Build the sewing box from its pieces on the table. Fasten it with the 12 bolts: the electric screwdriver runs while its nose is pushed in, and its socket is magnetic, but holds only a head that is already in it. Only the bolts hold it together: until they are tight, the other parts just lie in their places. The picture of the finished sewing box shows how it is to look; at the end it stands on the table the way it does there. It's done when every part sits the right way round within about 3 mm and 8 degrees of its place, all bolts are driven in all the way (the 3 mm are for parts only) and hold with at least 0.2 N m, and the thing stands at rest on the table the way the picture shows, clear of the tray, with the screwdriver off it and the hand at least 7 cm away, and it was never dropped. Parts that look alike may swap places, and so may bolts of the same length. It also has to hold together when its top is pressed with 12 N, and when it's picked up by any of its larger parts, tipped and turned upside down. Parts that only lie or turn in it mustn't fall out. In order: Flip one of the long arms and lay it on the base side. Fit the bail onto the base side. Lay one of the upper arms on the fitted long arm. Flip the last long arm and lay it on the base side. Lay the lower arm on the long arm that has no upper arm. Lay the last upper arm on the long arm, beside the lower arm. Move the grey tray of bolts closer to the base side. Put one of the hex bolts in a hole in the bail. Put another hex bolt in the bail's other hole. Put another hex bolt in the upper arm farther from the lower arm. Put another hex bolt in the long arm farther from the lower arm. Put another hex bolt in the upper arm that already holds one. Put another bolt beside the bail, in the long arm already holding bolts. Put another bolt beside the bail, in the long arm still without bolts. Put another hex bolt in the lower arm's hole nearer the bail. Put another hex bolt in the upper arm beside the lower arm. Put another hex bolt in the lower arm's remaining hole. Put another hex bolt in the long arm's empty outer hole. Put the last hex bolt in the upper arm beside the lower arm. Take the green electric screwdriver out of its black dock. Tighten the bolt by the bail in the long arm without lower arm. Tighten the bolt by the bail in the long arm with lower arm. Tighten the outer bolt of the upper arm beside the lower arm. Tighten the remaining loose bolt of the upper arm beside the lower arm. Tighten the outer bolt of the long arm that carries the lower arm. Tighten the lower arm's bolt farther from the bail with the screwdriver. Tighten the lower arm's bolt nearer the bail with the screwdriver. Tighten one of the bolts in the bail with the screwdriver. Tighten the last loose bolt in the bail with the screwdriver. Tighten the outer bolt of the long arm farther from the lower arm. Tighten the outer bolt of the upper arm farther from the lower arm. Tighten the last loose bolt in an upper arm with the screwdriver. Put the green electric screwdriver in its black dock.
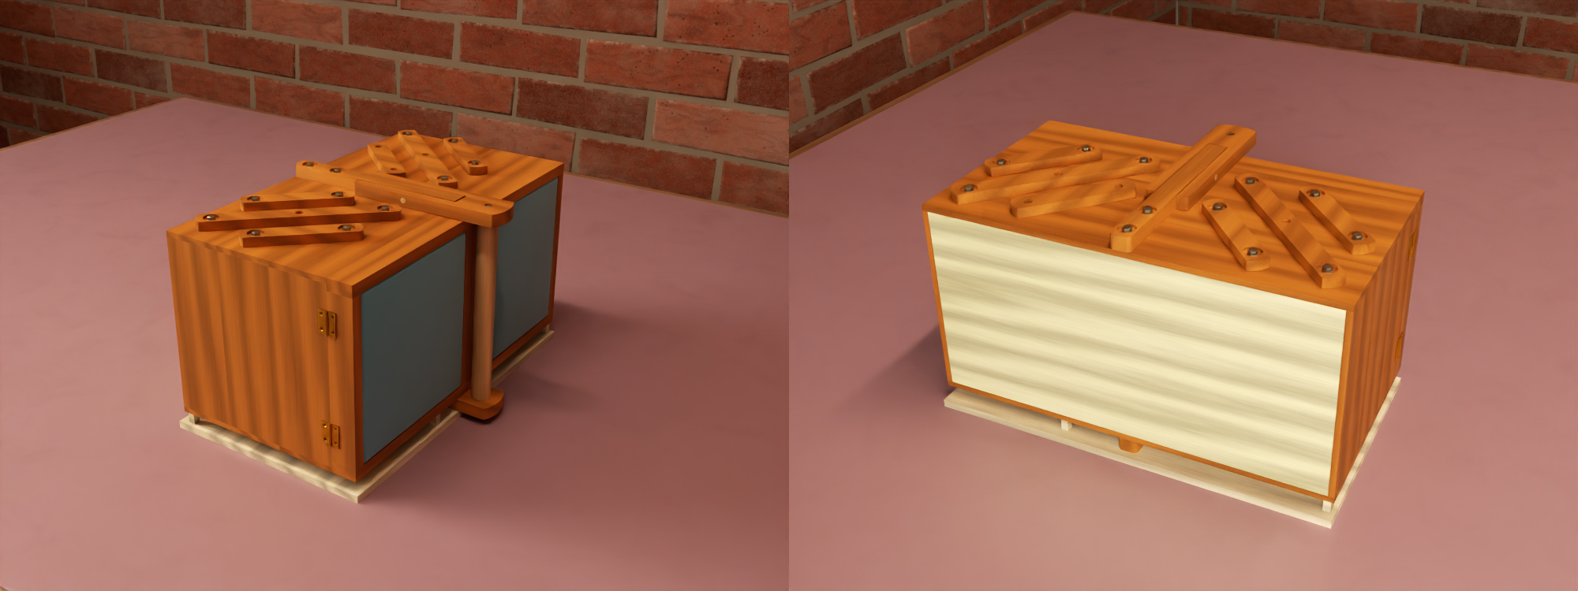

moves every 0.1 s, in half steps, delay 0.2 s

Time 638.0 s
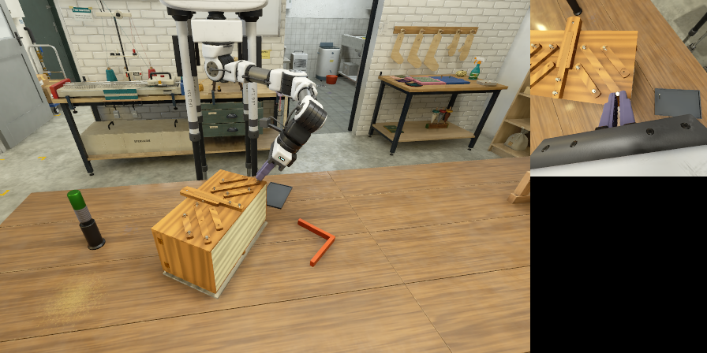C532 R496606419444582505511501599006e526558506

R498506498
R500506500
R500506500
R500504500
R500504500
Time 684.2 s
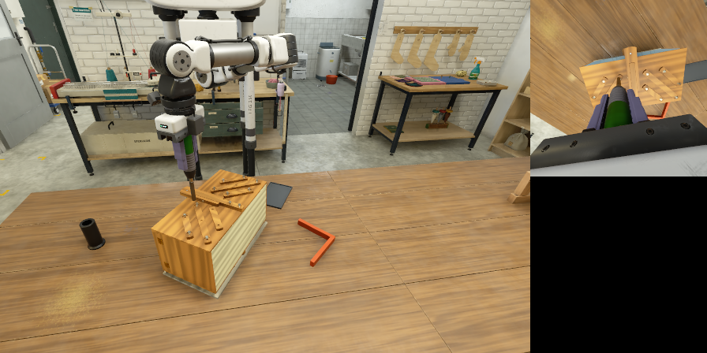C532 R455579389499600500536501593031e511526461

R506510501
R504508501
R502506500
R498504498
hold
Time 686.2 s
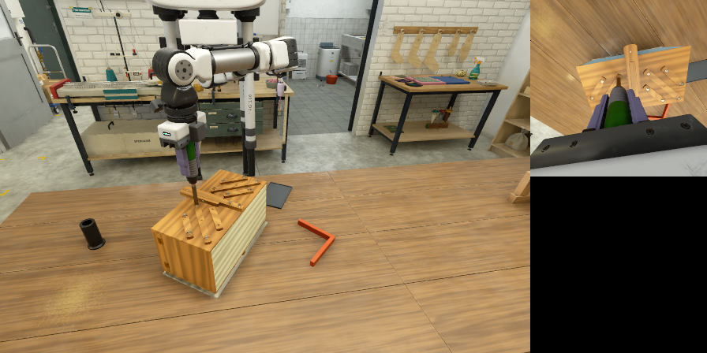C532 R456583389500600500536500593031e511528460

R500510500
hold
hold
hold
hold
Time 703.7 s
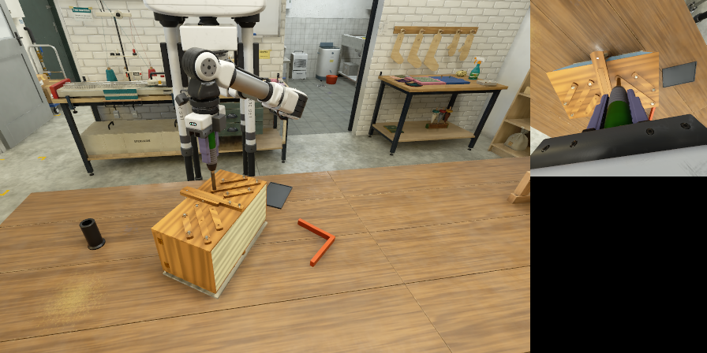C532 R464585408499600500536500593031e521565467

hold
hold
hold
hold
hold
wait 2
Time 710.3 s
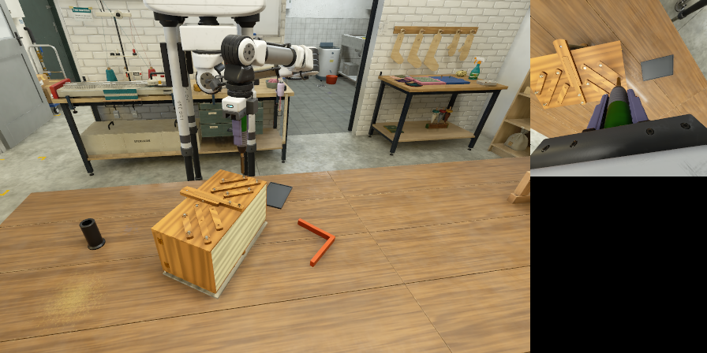C532 R484580424499600500536500593031e534539497

R500514500
R498510500
R500510500
hold
R500508500
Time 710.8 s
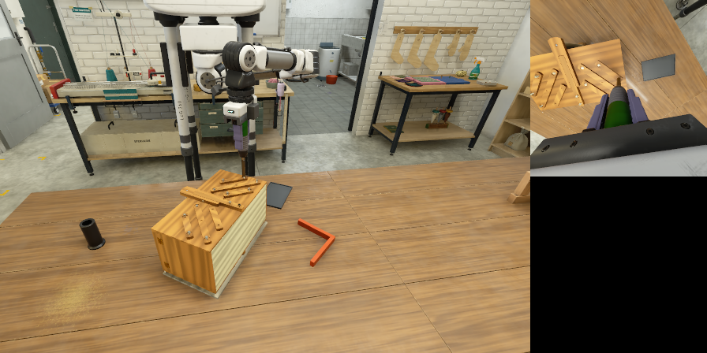C532 R484583424500600500536500593031e535540498

R500508498
hold
hold
hold
hold
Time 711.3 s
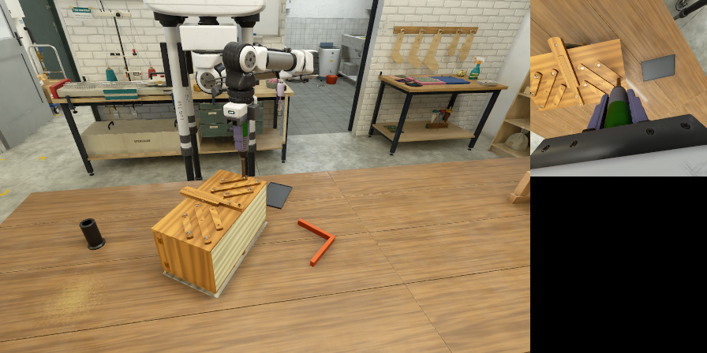C532 R484583424499600500536500593031e535541497

R500508500
hold
hold
R500508500
hold
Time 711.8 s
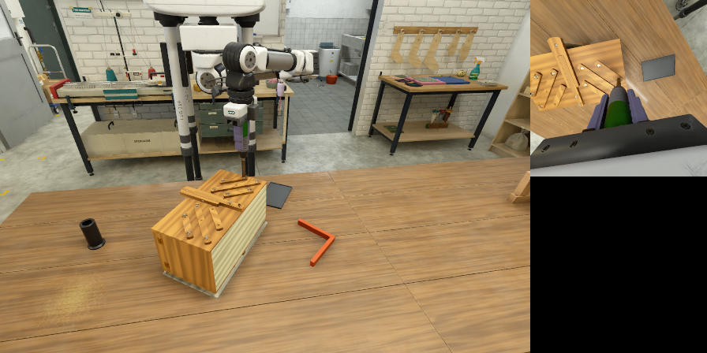C532 R484583424499600500536500593031e535541497

hold
R500508498
hold
hold
R498508500
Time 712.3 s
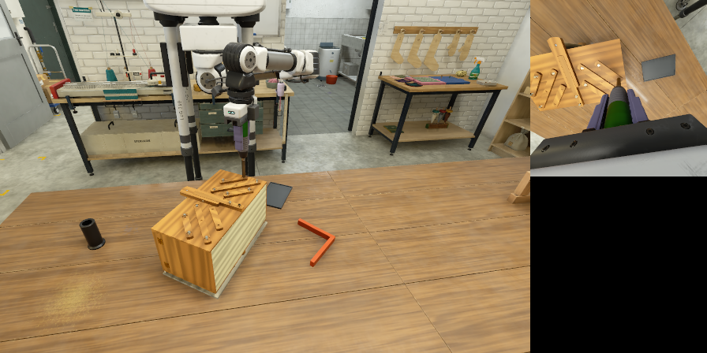C532 R484583424499600500536500593031e535541497

hold
R500508500
hold
Re488694435
hold
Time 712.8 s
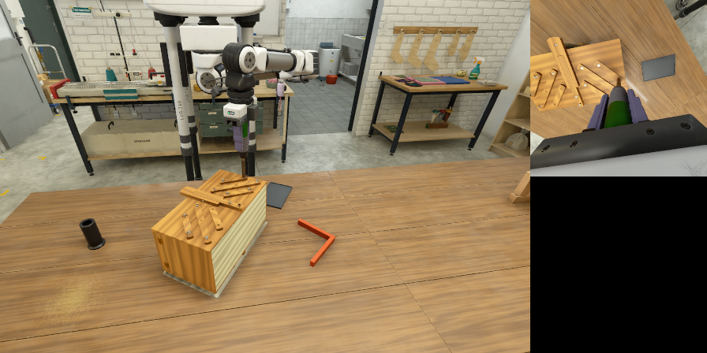C532 R484584424499600500536500593031e535541497

R502510498
R500512498
R498506500
hold
R500510498
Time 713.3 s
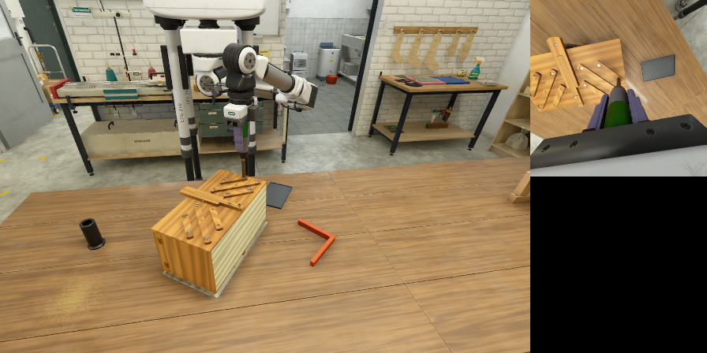C532 R484584424500600500536500593031e533565489

hold
hold
hold
hold
R498510500
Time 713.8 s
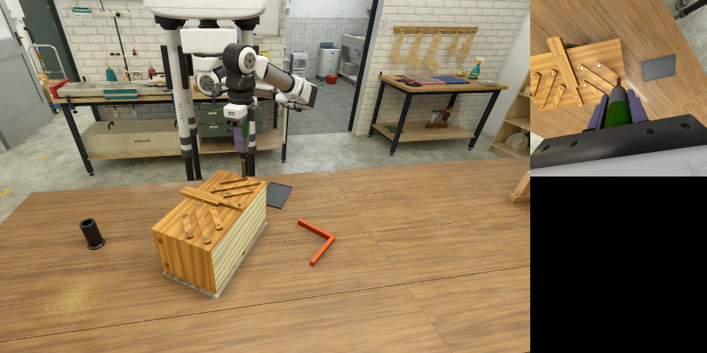C532 R484584424499600500536500593031e533565489

hold
hold
hold
hold
hold
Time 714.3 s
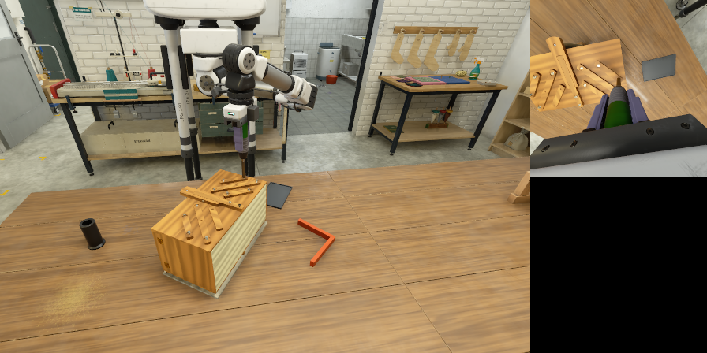C532 R484584424500600500536500593031e533565489

R500510500
hold
hold
hold
hold
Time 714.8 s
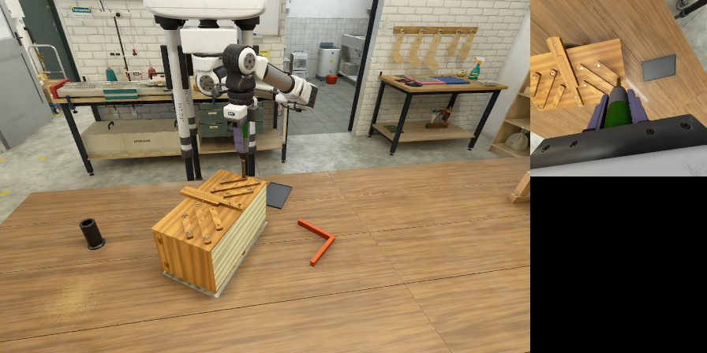C532 R484584424499600500536501593031e533565489

hold
hold
hold
R498510498
hold
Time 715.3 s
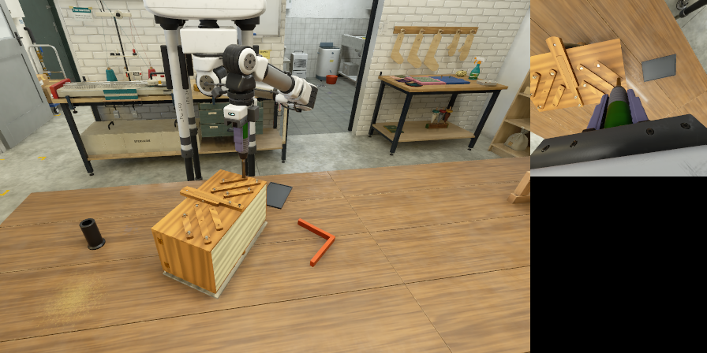C532 R484585424499600500536501593031e533565489

hold
hold
hold
hold
hold
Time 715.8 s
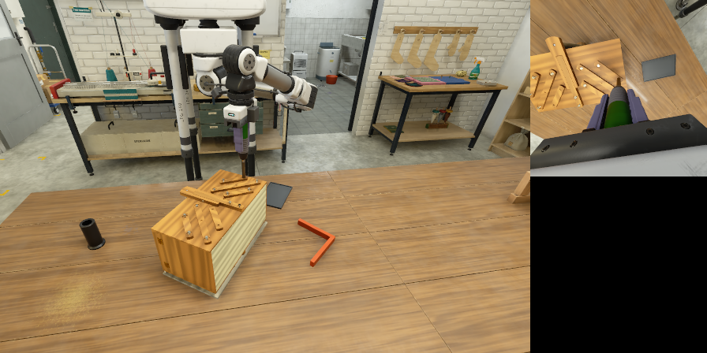C532 R484585424500600500536500593031e533565489

hold
R500510500
hold
hold
hold
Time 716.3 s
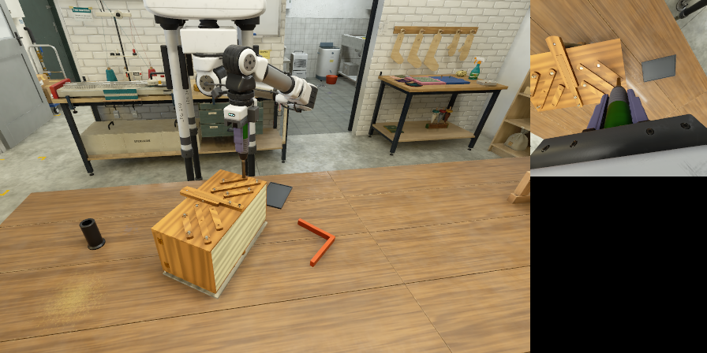C532 R484585424499600500536500593031e533565489

hold
hold
R498508500
hold
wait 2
R500510498
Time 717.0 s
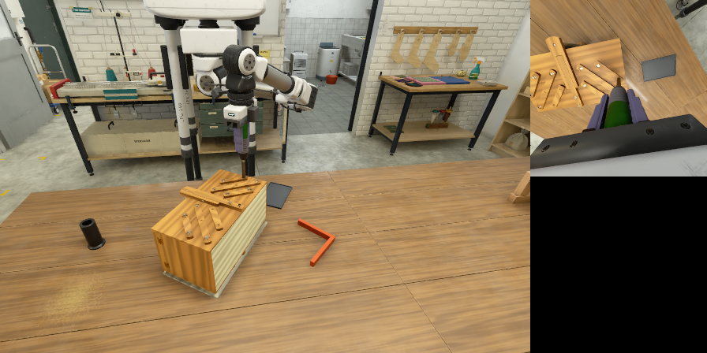C532 R484585424500600500536500593031e533565489

hold
hold
hold
hold
hold
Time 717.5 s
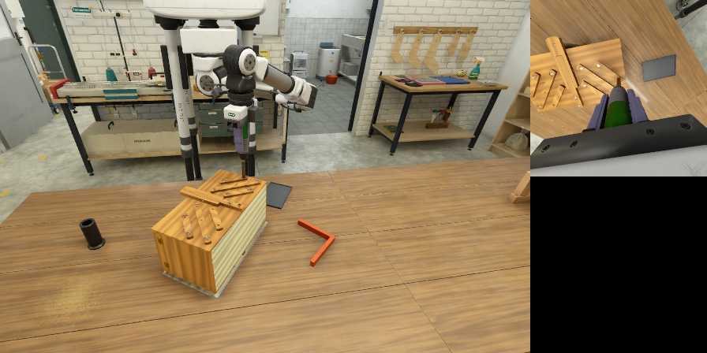C532 R484585424499600500536500593031e533565489

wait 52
R498508500
R500498500e501490504
R500482500e505462509
R500478500e506452511
R498478500e503458509
R481480495e498448500
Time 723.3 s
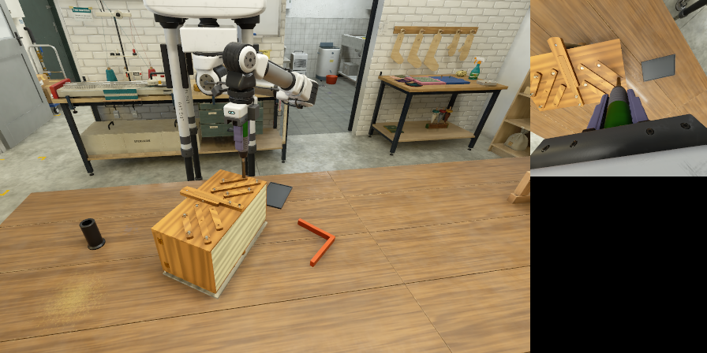C532 R484582424499600500536500593031e534559490

R455484487e490432486
R442484481e483414479
R438492482e477418478
R450494486e476434482
R465498488e482458487
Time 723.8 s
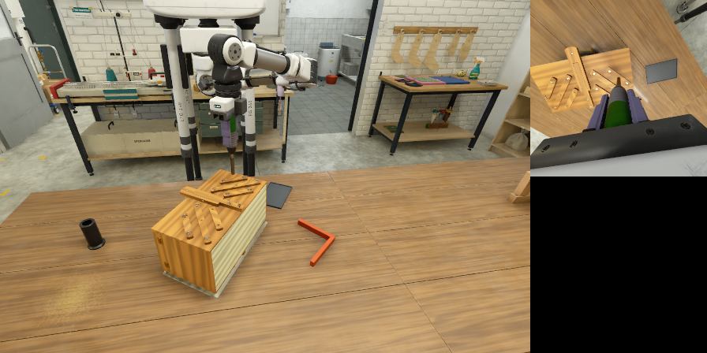C532 R473579421499600500536500593030e531541487

R481500495
R492500499
hold
hold
hold
hold
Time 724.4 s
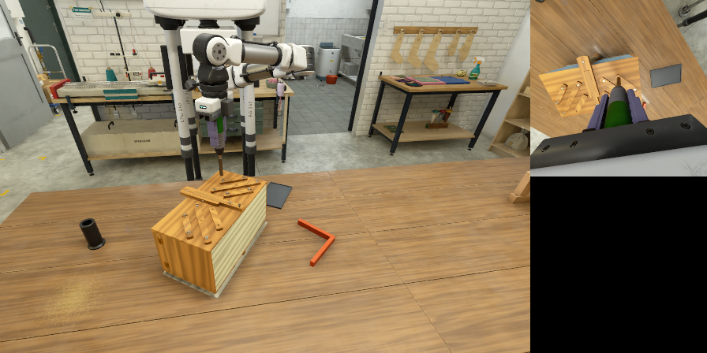C532 R468579419499600500536500593031e528536485

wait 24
R500502500
R502508498
R504514499
R504516499
R502518498
R502518498
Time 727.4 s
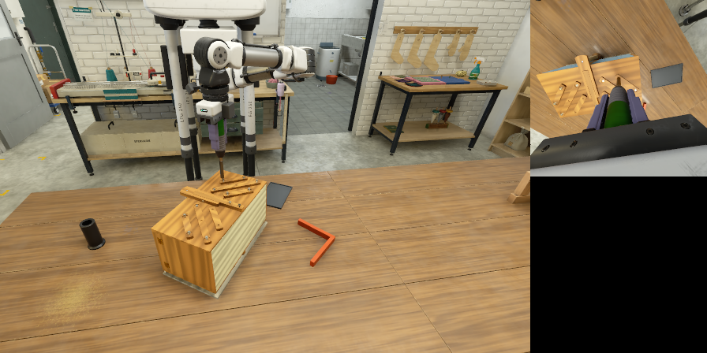C532 R469581419499600500536500593031e529538485

R500518500
hold
hold
hold
hold
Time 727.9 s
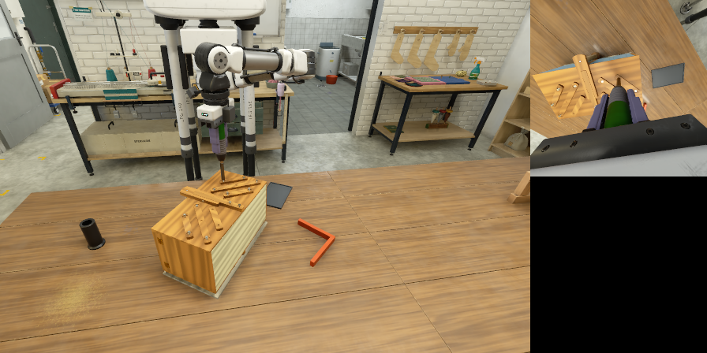C532 R469583419500600500536500593031e529539485

hold
hold
hold
hold
hold
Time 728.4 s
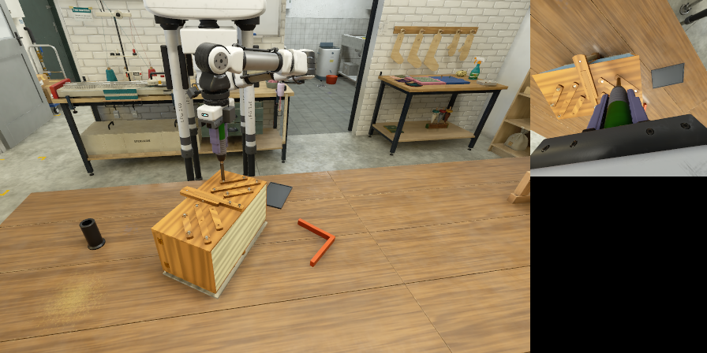C532 R469583419500600500536500593031e529539485

hold
hold
R498510500
hold
hold
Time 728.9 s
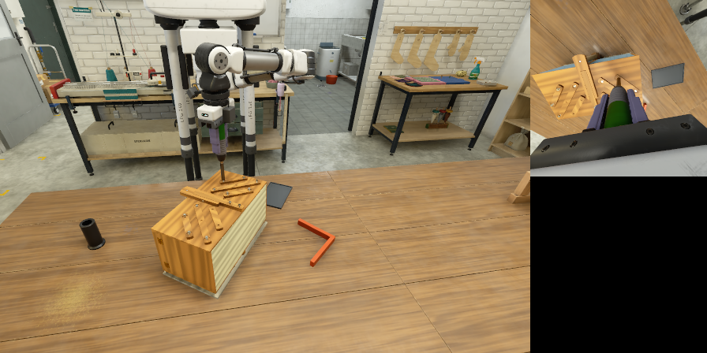C532 R469584419500600500536500593031e529539485

hold
hold
hold
hold
hold
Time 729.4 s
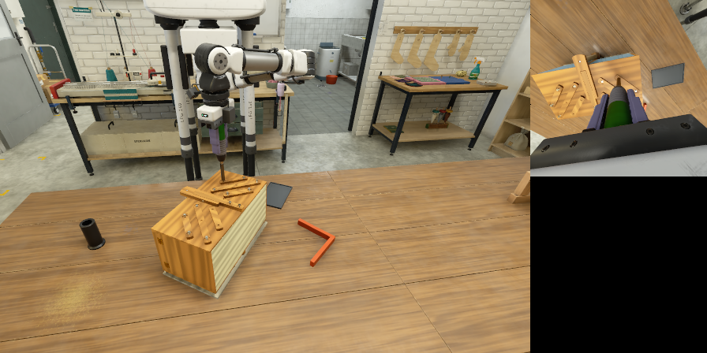C532 R469584419500600500536500593031e529539485

hold
hold
hold
hold
hold
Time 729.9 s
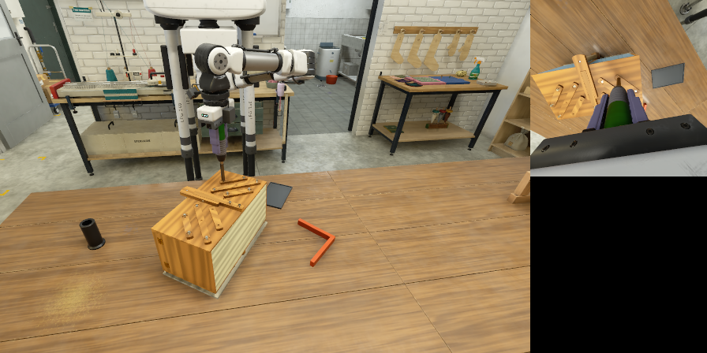C532 R469584419500600500536500593031e529539485

R500508500
hold
R500510500
hold
hold
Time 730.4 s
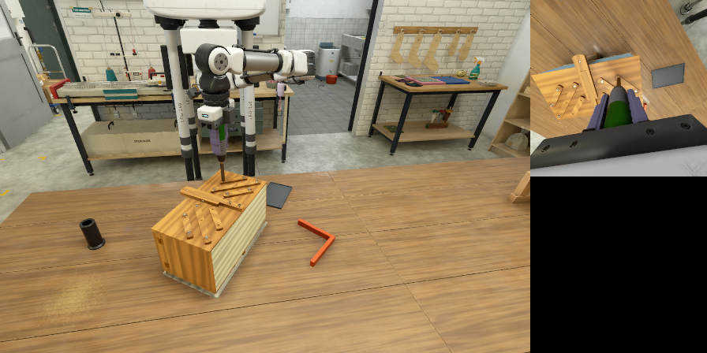C532 R469584419500600500536500593031e529539485

hold
hold
R498510500
hold
hold
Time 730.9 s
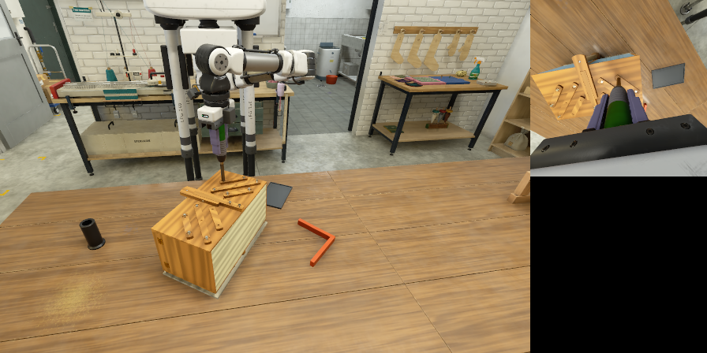C532 R469584419500600500536500593031e529539485

hold
hold
hold
hold
R500510500
